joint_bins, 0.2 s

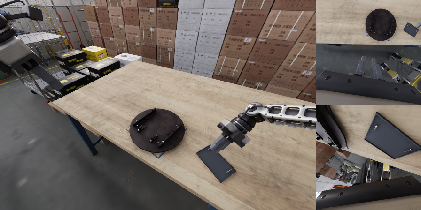R joints 71 75 -105 89 -43 66 18, 340 -311 100, -16 71 -69, -54 -65 -54, 11. L joints 111 51 -88 98 -72 86 -6, 474 186 395, 19 -27 -94, -83 -56 0, 17. Torso joints 444. Base. Head -13 40. Camera 123 -19 567, 75 -17 -64, -22 -97 0

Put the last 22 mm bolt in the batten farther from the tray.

127 135 126 126 132 133 147 26 128 128 128 128 128 128 128 39 128 128 128 128 128 128
